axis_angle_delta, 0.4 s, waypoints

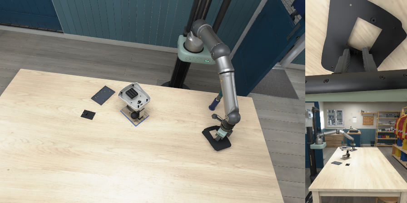R 733 161 788, 9 5 -99, -79 61 -5, 26. Base. Camera 1211 -325 1788, -57 4 -82, -7 99 9

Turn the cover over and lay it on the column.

position: 0.0 0.0 -0.1; rotation: -0.04 -0.96 -0.28 0.1; gripper: 0.0
base: 0.0 0.0 0.0
